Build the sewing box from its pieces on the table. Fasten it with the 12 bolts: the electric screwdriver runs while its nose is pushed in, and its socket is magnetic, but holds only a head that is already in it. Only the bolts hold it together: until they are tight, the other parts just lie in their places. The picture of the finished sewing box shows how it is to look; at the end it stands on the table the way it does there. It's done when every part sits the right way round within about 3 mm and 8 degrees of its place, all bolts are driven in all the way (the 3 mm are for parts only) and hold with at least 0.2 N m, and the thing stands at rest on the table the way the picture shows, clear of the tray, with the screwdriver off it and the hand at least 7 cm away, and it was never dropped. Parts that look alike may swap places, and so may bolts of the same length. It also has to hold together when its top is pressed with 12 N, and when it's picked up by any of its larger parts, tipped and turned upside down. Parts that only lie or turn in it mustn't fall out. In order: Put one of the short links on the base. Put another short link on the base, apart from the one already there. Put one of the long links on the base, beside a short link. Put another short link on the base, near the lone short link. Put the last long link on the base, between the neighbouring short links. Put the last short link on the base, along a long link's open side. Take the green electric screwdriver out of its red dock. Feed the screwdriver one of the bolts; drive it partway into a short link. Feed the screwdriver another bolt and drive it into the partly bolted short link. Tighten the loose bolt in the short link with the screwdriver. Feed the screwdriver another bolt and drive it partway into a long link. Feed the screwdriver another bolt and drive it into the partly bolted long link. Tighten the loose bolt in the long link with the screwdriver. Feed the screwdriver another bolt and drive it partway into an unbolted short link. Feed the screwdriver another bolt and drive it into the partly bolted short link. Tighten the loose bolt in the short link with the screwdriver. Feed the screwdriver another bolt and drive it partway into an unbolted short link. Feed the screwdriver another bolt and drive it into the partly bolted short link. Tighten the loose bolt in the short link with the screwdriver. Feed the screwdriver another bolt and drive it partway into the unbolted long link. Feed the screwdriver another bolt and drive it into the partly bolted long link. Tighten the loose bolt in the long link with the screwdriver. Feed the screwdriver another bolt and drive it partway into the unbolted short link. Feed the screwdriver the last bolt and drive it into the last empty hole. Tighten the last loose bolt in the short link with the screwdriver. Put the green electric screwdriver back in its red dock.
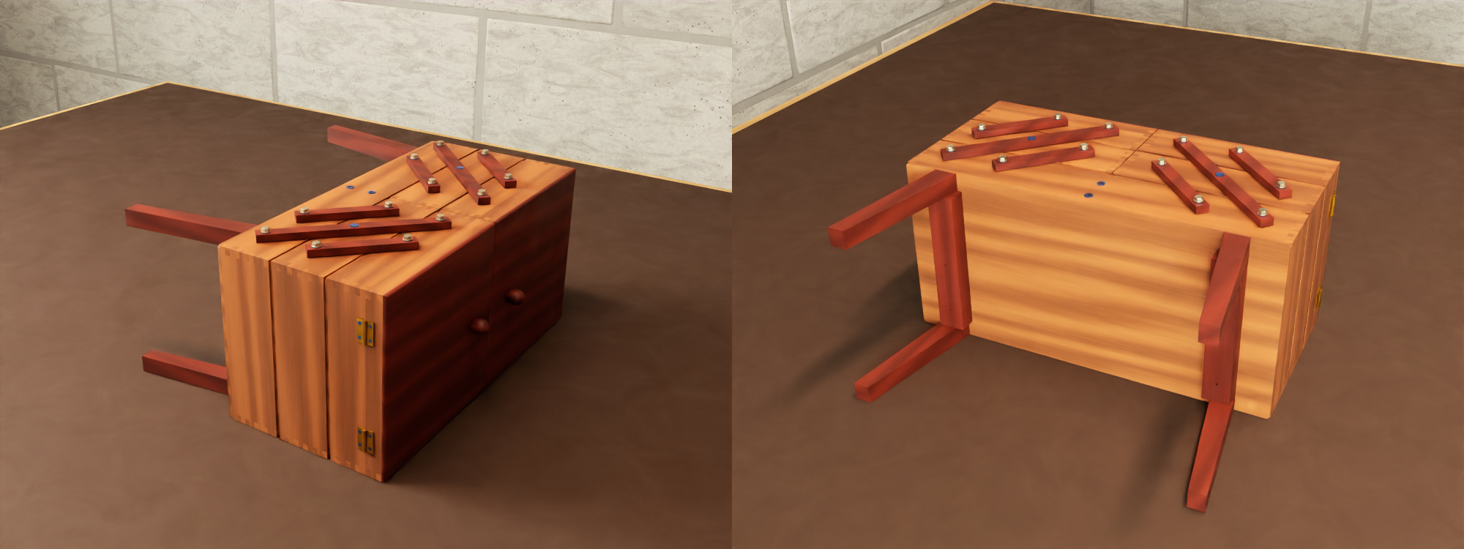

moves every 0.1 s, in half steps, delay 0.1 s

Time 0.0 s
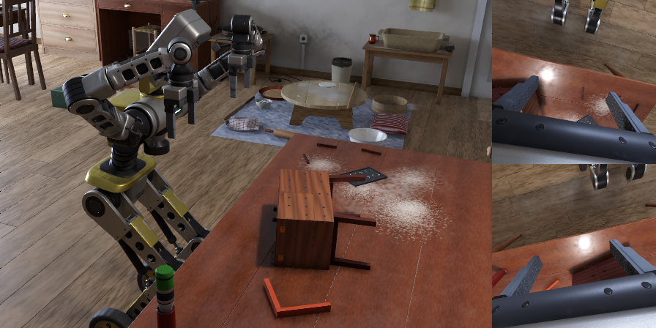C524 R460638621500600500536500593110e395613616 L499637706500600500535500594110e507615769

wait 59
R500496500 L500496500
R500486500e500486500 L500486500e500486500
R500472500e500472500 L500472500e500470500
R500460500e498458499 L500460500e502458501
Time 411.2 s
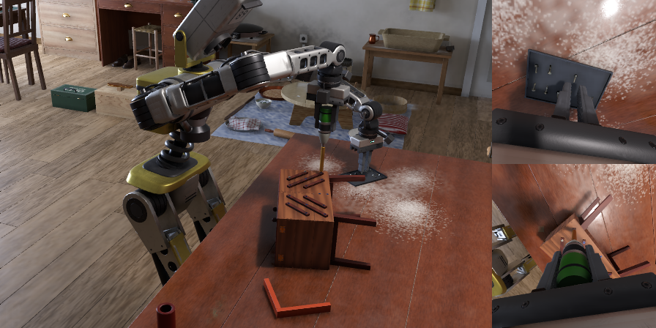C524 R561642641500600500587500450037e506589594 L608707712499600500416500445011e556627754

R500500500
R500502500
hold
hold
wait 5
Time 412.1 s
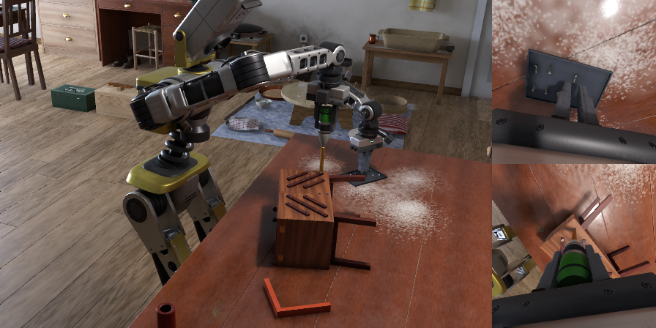C524 R561643641500600500587500450037e506589594 L608707712499600500416500445011e556627754

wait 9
R500504500 L500506500
R499508502 L499512502500498500500
R499512502 L498522503
R500512500 L496528502500496500500
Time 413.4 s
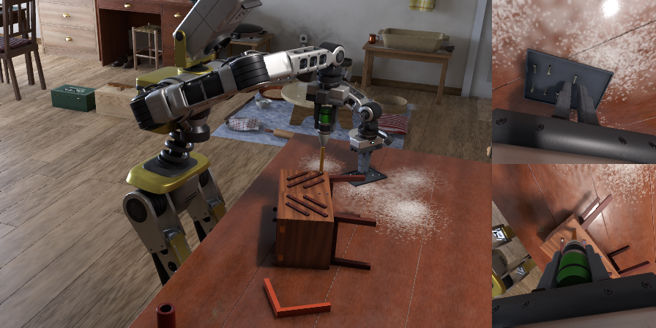C524 R561643641501600500587499450037e506590594 L608710712499600500417500444011e556628754

R500510500 L497528501
L500520500
L500512500
L501508498
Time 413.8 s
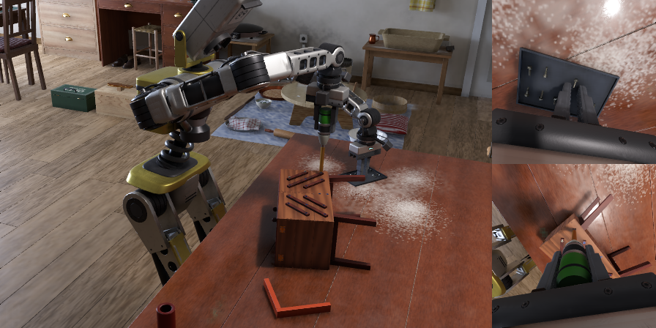C524 R561644641501600500587499450037e506590594 L608714712499600500418500443011e556629753

R500508500
L503502499
L503502499498500499488
hold
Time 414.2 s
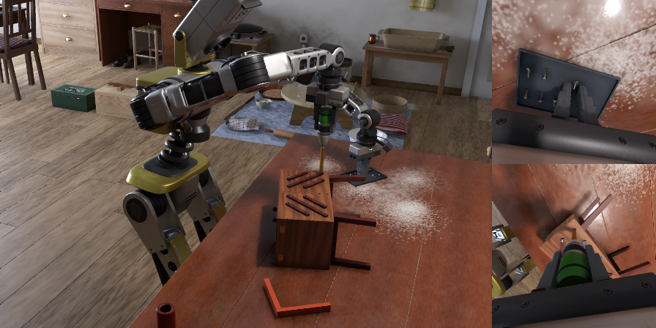C524 R561644641501600500587499450037e506590594 L608715712500600500418500443003e557630752

L500500500500500500500
hold
hold
hold
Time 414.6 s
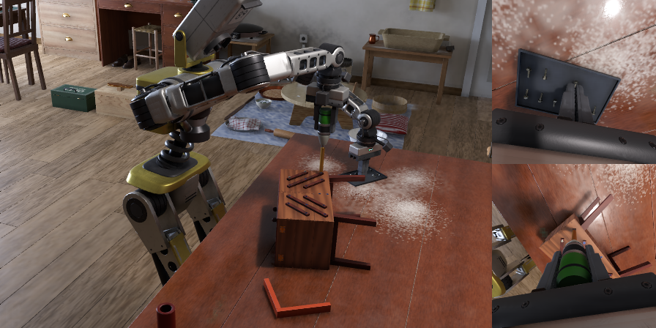C524 R561644641501600500587499450037e506590594 L608715712500600500418500443001e557630752

hold
hold
hold
hold
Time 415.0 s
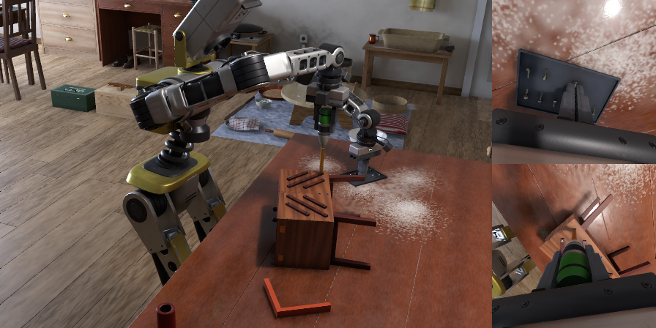C524 R561644641501600500587499450037e506590594 L608715712500600500418500443001e557630752

hold
hold
hold
R500504500
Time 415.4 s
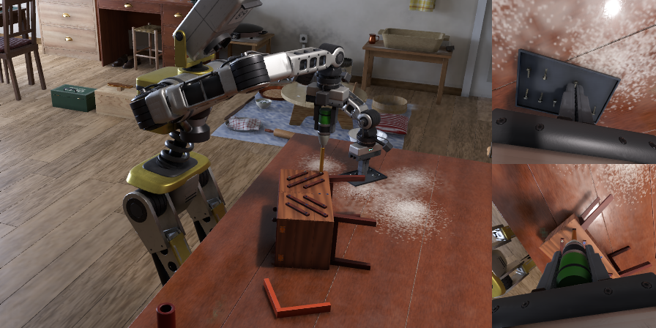C524 R561644641501600500587499450037e506590594 L608715712500600500418500443001e557630752

R500502500
R500500500
R500500500
hold
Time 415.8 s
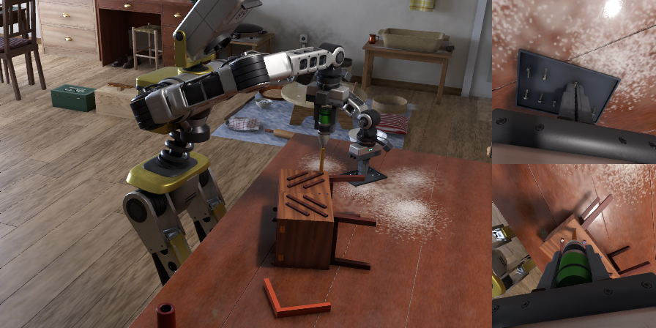C524 R561643641500600500587500450037e506590594 L608715712500600500418500443001e557630752

hold
R500502500
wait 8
R500502500499494502500
R500502500499488502500
R500494500500490500500
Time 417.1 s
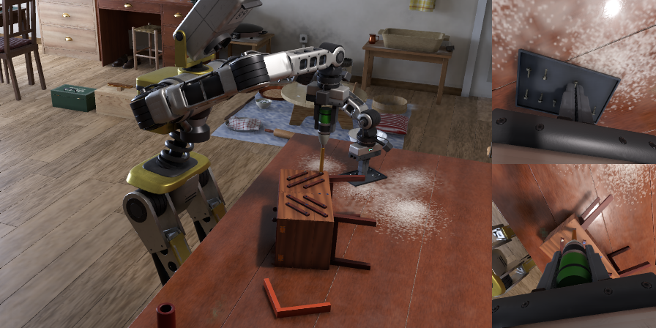C524 R561643641500600500588500453037e506590594 L608715712500600500418500443001e557630752

R501484498
R501482498
hold
hold
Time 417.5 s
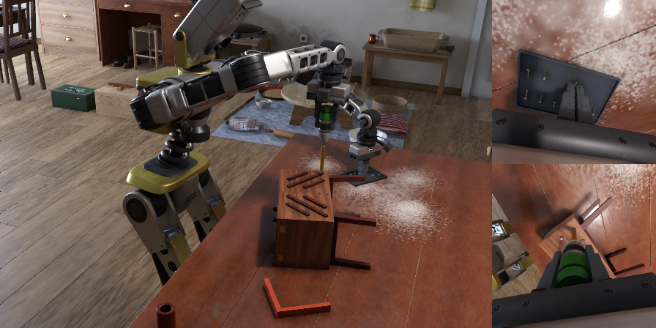C524 R561641641500600500590500455037e506589594 L608715712500600500418500443001e557630752

hold
hold
hold
hold
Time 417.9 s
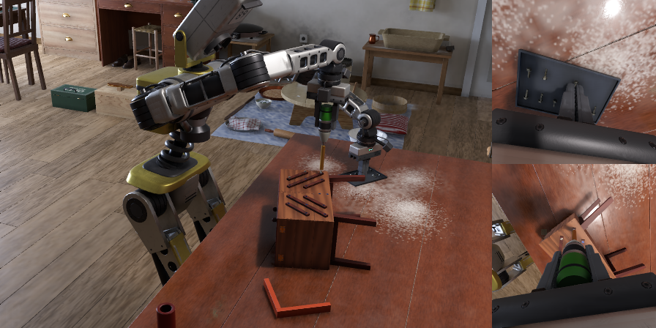C524 R561641641500600500590500455037e506589594 L608715712500600500418500443001e557630752

hold
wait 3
R500496500 L500498500
R500490500 L500490500
R499482502503500499500 L499478497500502500500
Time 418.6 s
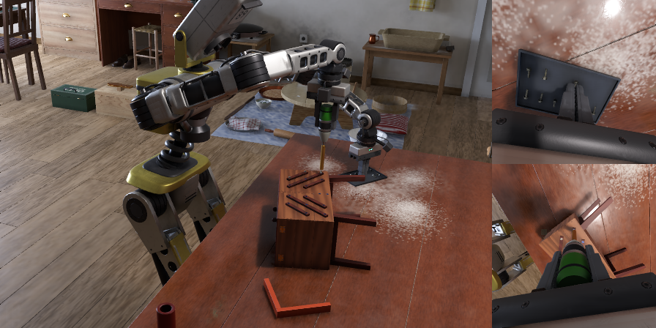C524 R561640641500600500589500455037e505589595 L608714712500600500418500443001e556629753

R498476503510502494500 L492460490500506500500
R498472503518502490500 L480444483500514500500
R496476502527502486500 L466432475500526500500
R495482504531504483500 L458426465500534500500
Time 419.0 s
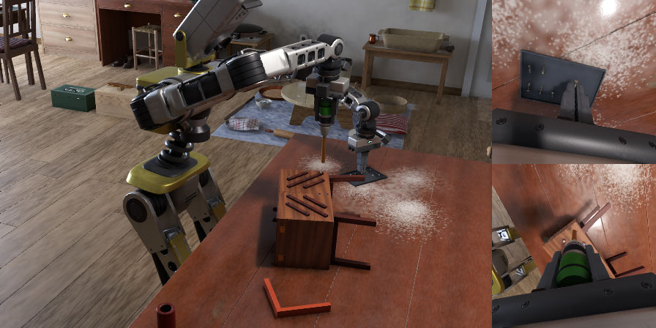C524 R561636642507599513589500454037e503588587 L604703708500600500412500453001e554626756

R495488504533504484500 L453426458502536501500
R497490505534504483500 L450426454502538501500
R499494506532504482500 L446428454499538502500
R498496508531504483500 L445430451497538501500
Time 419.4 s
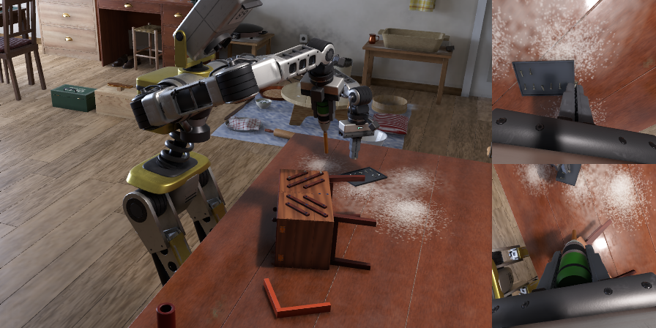C524 R560634643520591536587500451037e497592574 L594687699500600500402500479001e553623758

R498500511528502484500 L451436452493538500500
R501504510523502488500e483522466 L459446452485538502500
R503510511514502492500 L468462453469536505500
R504514512507500497500 L473476451455534506500
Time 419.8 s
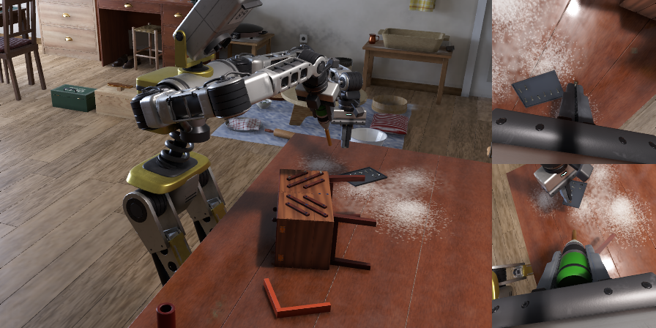C524 R560635645529582550586500450037e494597567 L584675688498599488400499507001e552621759

R504510509 L478486452448532509500
R504506505 L478488452446532512500
L475490452449532516500
L475490452450530517500
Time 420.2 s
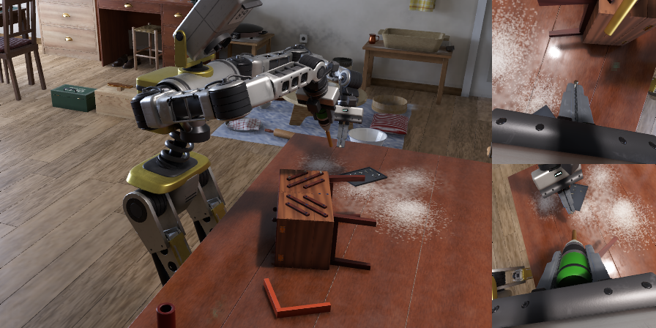C524 R561637646529581550587500450037e495598567 L579672678483587453405498532001e548623763

L475492452455528517500
L475494455460526516500e514506485
L479494462472518511500
L485496470484510507500
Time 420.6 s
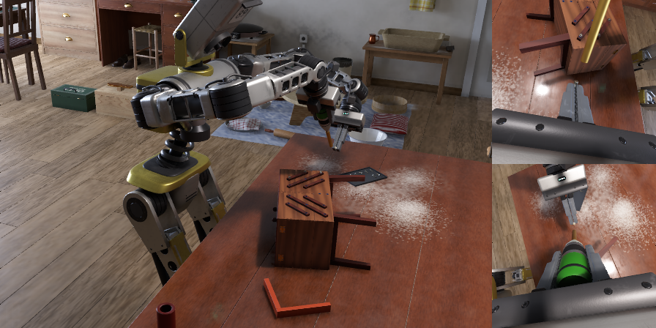C524 R561637646529581550587500450037e495597567 L574671668464568436412500548001e550624760

L489498479
L493500489
hold
hold
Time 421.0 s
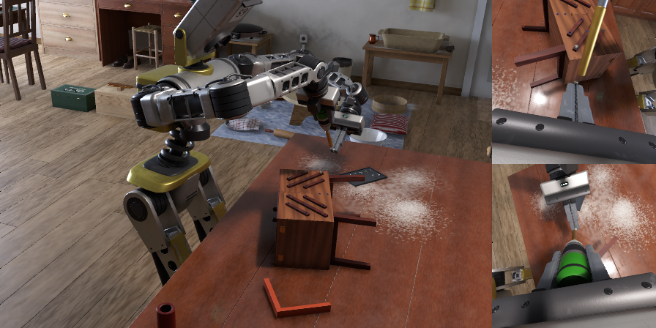C524 R561637646529581550587500450037e495598567 L573671665462566435413500550001e552625759

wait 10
R500500500
R502502501
R505506503
R509510505
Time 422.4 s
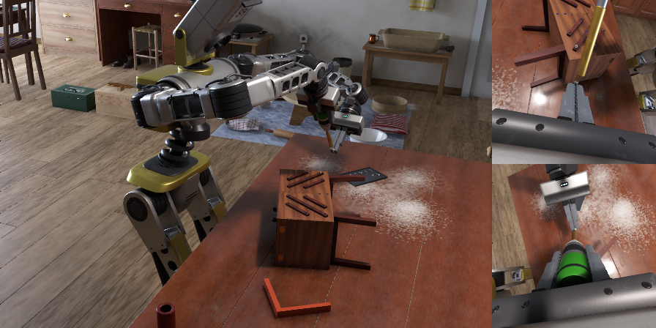C524 R561638647529581550587500450037e495598567 L573671665462566435413500550001e552625759

R508512507 L500498500
R505510508
R503508507
R501510505
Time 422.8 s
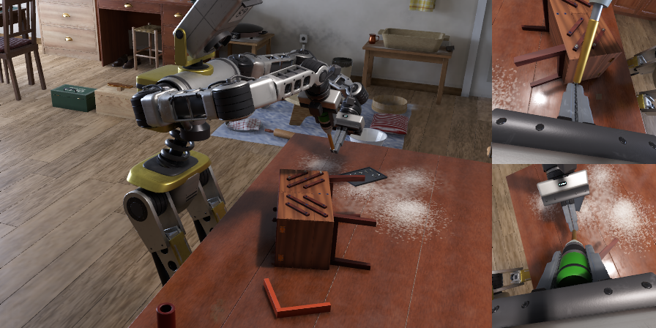C524 R563640648529582550587500450037e497599568 L573671666463566435413500550001e551625759

R503514507
R503514507
R503514507
hold
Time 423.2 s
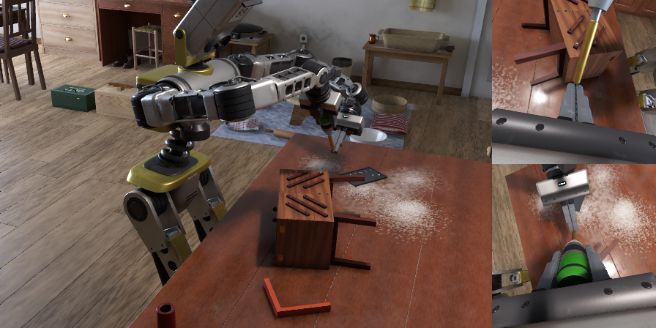C524 R563642649529581551587500450037e497600569 L573671666463567435413500550001e551625759

R502508504
hold
R501504503
R499498502
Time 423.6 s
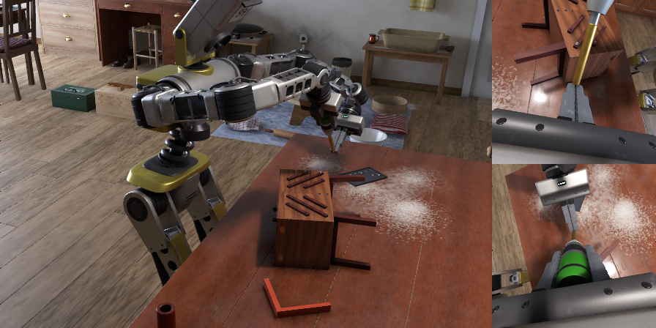C524 R564642649528581551587500450037e498600569 L573671666463567435413500550001e551625759

R498496499
R498494496
hold
R498498499
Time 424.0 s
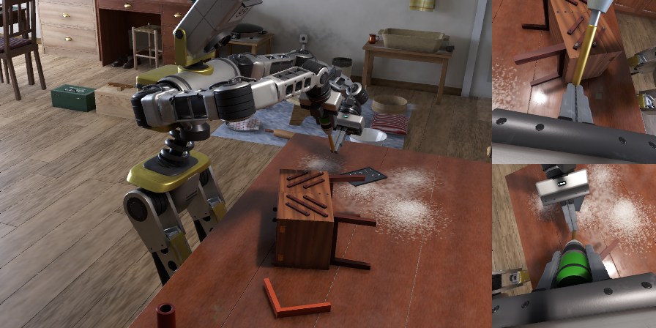C524 R563641648529581551587500450037e497599569 L573671666463566435413500550001e552625759

hold
hold
hold
hold
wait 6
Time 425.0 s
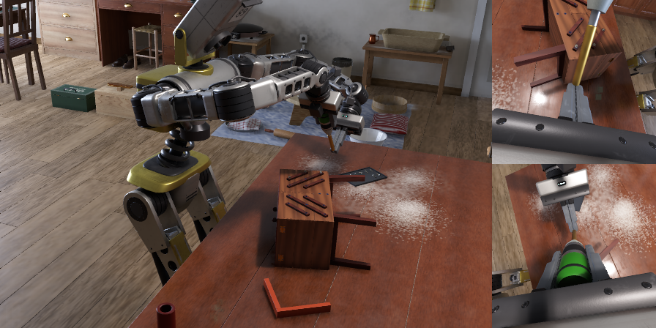C524 R563641648529581551587500450037e497599568 L573670665463566435413500550000e552625759

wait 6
L500498500499500502514
L498500499499500502512
L498500499
R498496499
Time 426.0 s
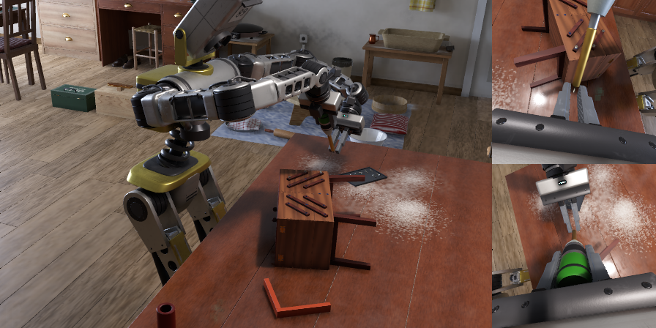C524 R563641648529582550587500450037e497599569 L573670665462565434413499550012e552625759

R498494496 L499498502
R495488492 L501494505
R493484489 L503488511
R483480481493500503500 L510488518505498496500
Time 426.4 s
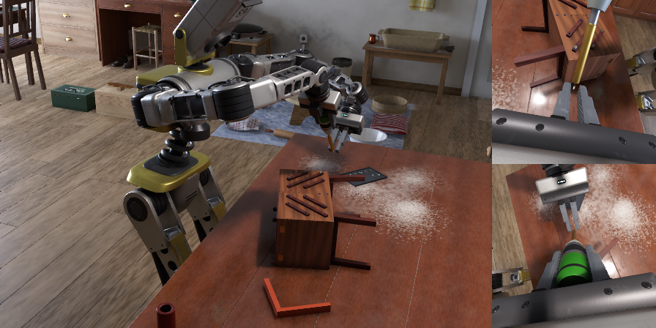C524 R562639647529581550587500450037e496599567 L573669666462565435413499550012e551624760

R473478470487500506500 L515494525511492493500
R463476464482500510500 L519506530524484491500
R454478461477500514500 L523520535537476485500
R450482459475500515500 L524530538546470481500
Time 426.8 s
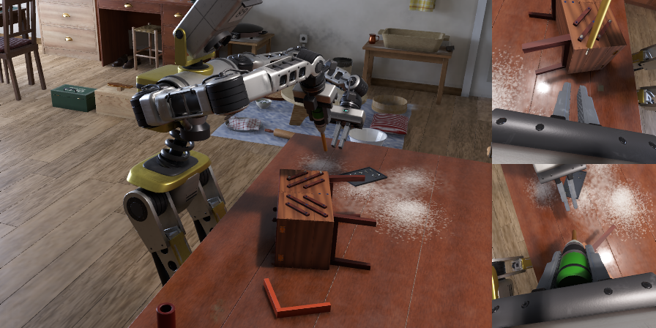C524 R555635640522589539587500450037e492592566 L577670673474578443408498540012e549623762

R451486457475500515500 L525534540549468480500
R452486455475500515500 L525534540551468484500
R454486456475500515500 L524534542554466488500
R454490456472500516500e483466506 L525536548552466491500
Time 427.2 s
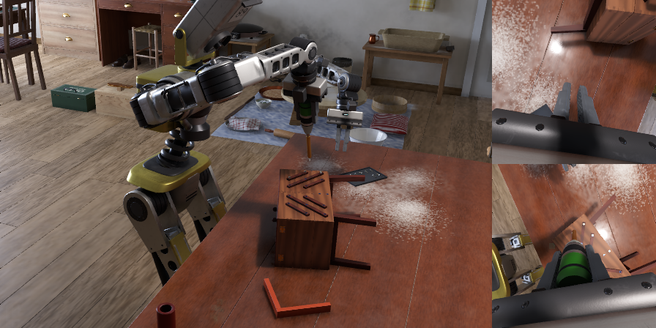C524 R544632630512597522587500450037e488586566 L582678682494596474401499516012e551622760

R452494455472500516500 L528536551545466494500
R456498460476500513500 L533540562534466497500
R466502463481500512500 L539546572522466499500
R481506473488500509500 L546546579509466501500
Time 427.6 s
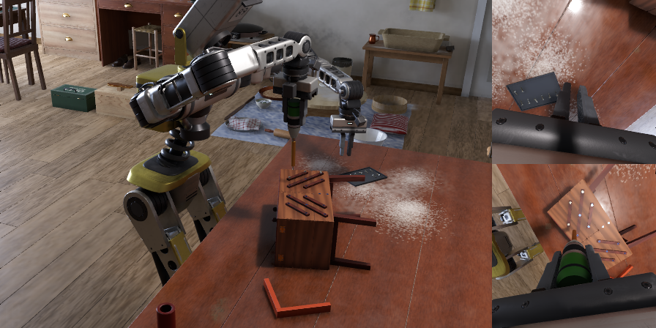C524 R536632621502600504587500450037e485581567 L589686695500600499400500491012e553623757

R496512484492500505500 L551544579502466501500
R504514489496500502500 L555542579500466500500
R506510494 L555544579501466498500
R504504498 L551544575501468498500
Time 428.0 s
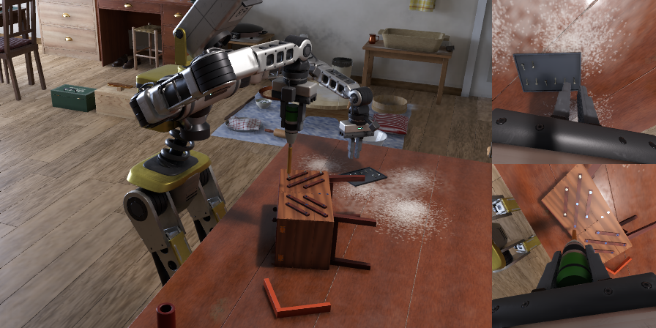C524 R536635618500600500587500450037e485582566 L601696712499600500406499465012e550624761

L543542568501470498500
L532538552498476499500
L520534533498486499500
L510524515501494498500
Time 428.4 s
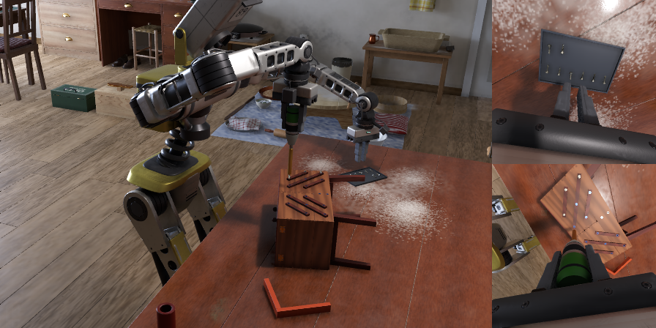C524 R536635618500600500587500450037e485582566 L608705723499600499414499450012e550626760

L504514505
L502506501
R500498500
hold
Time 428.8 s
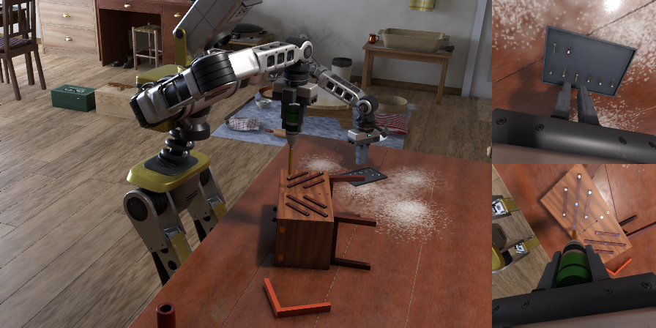C524 R536635618500600500587500450037e485582566 L608706724500600500414500449012e551627760

L498500499
hold
hold
L500500500
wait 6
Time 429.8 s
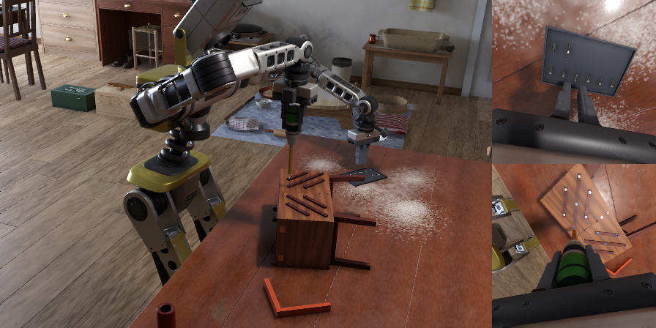C524 R536635618500600500587500450037e485582566 L608707724500600500414500449012e551627760

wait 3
R500502500
R502506501
R502512504
R504518505
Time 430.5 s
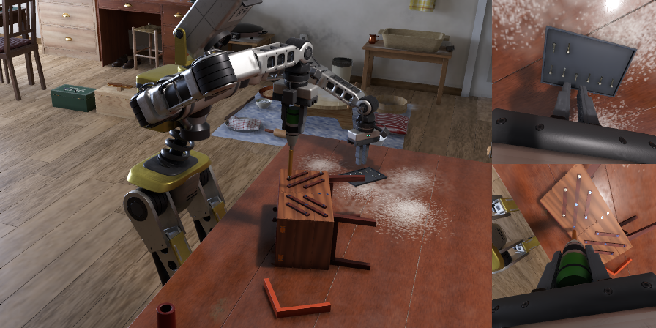C524 R536636619500600500587500450037e486583566 L608706724500600500414500449012e551627760

R505518503
R503512502
R499506502
hold
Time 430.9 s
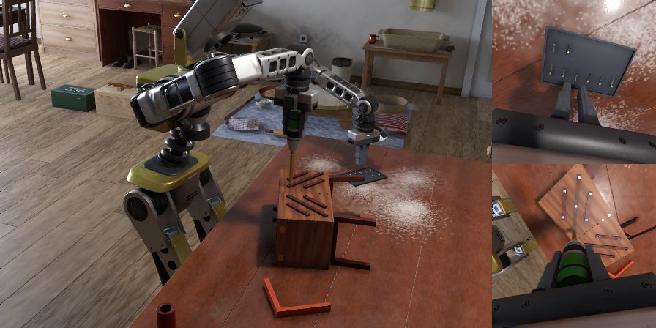C524 R537640619500600500587500450037e487584566 L608706724500600500414500449012e551627760

R498500499
R501502498
R500502500
R500502500
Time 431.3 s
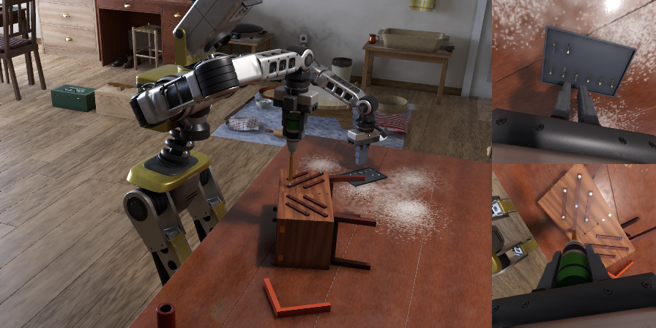C524 R537641619500600500587500450037e487585566 L608706724500600500414500449012e551627760

R499502502
R500502500
R500502500
hold
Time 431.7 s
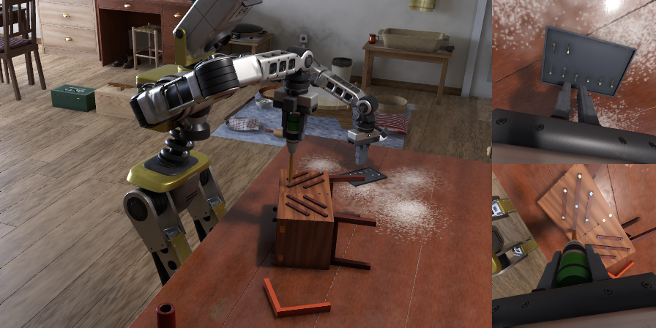C524 R537641619500600500587500450037e487585566 L608706724500600500414500449012e551627760

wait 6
R499500502
hold
R499502502
R499502502
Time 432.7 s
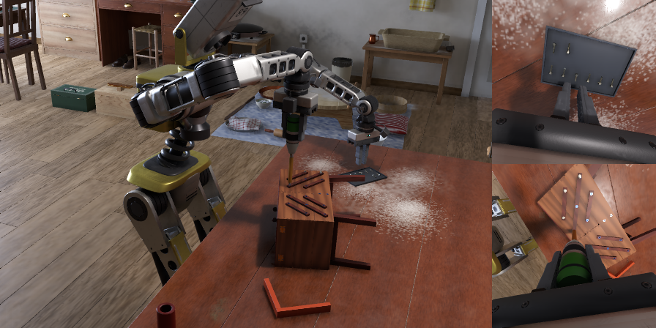C524 R536642619500600500587500450037e487585566 L608706724500600500414500449012e551627760

R499502502
hold
R500502500
hold
